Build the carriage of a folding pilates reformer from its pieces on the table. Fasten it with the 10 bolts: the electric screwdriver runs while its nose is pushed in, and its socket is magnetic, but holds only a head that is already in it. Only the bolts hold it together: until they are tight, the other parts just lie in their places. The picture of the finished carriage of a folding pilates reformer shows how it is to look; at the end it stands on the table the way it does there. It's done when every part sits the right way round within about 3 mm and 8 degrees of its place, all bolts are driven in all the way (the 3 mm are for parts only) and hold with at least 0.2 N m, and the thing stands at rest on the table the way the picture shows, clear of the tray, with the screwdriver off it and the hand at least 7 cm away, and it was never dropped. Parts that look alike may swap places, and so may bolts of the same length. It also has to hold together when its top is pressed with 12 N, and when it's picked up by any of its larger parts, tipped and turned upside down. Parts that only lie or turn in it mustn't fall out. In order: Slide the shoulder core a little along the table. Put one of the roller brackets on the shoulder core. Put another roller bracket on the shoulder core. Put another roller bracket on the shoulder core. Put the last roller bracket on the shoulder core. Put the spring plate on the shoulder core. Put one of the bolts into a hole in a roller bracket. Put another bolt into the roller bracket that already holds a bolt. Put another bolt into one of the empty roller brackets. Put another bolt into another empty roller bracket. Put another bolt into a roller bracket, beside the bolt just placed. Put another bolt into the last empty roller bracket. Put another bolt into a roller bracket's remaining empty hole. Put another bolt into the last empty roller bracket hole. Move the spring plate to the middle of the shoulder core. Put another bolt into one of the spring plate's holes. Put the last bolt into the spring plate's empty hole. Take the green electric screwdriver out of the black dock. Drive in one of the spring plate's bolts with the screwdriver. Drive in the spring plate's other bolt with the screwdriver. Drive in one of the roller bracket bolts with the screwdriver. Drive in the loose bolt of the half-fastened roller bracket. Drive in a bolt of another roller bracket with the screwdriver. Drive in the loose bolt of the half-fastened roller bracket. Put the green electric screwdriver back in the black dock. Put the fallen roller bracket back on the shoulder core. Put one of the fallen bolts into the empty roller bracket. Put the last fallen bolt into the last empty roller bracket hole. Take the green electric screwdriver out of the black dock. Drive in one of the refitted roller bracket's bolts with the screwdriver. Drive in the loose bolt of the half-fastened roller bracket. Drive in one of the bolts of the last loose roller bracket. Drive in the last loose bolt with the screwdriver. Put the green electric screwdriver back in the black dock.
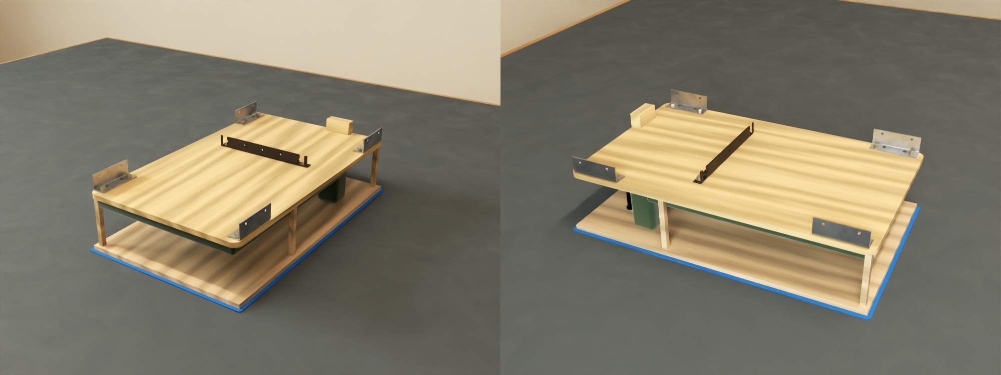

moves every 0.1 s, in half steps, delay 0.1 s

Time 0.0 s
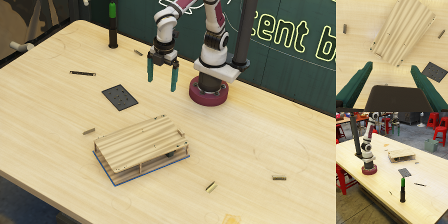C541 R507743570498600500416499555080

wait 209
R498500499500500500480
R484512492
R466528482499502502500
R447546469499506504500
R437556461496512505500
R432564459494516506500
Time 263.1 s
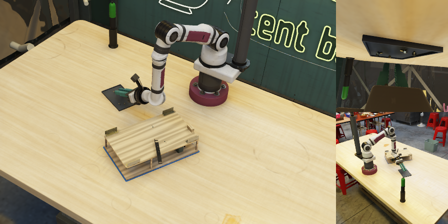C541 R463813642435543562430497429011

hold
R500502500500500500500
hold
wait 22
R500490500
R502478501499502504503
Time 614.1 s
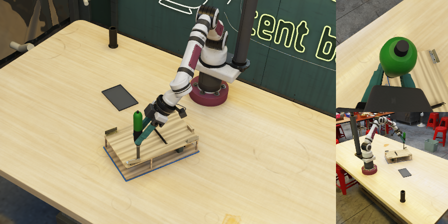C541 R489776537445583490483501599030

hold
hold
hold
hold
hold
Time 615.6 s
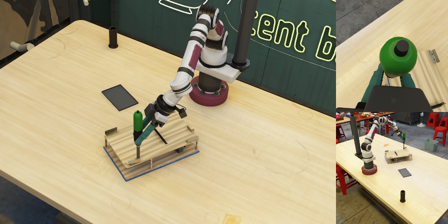C541 R489776537445583489483501598030

hold
hold
hold
hold
R500504500
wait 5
R500508500
hold
hold
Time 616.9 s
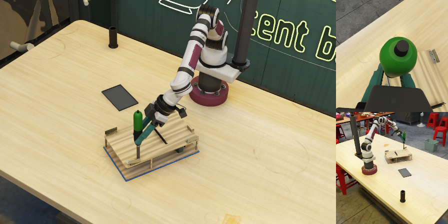C541 R489776537445583489483501598030

hold
hold
hold
R500508500
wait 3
R498508499
hold
hold
R500510500
hold
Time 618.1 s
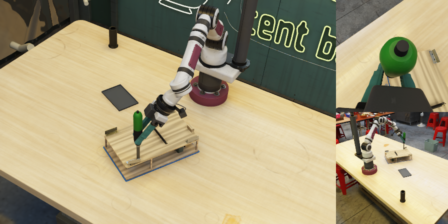C541 R489776537445583489483501599030

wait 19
R500508500
R500506500
hold
hold
hold
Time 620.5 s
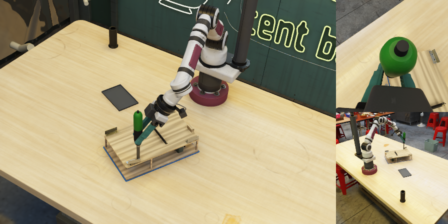C541 R489776537444582489483501598030

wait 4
R500508500
hold
hold
hold
R498508499
hold
hold
R500508500
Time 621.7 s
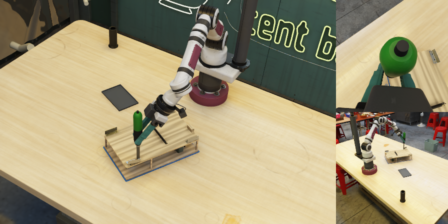C541 R488776537445583489483501599030

hold
hold
R500510500
hold
hold
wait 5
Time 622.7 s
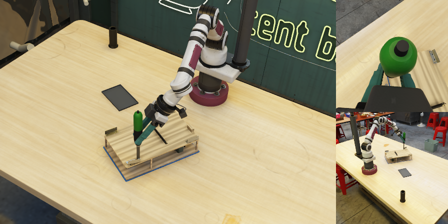C541 R489776537444582489483501598030

hold
hold
hold
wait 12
R500508500
R500506500
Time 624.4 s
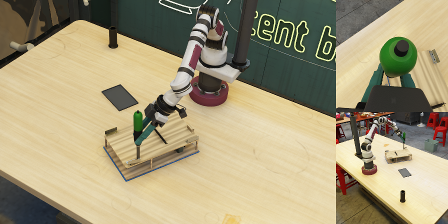C541 R489776537444582489483501598030

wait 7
R500508500
hold
hold
hold
R500508500
hold
R500510500
hold
hold
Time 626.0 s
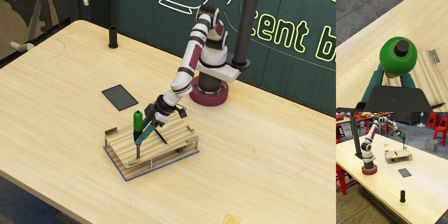C541 R489776537444582489483501598030

hold
hold
hold
hold
hold
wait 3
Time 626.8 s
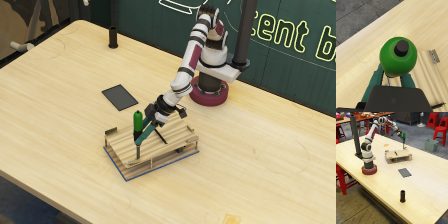C541 R489776537444582489483501598030

hold
hold
hold
hold
hold
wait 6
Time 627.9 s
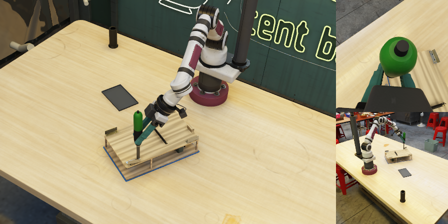C541 R489776537444582489483501598030

hold
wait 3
R498506499
R498498499
R500494500
R500496500
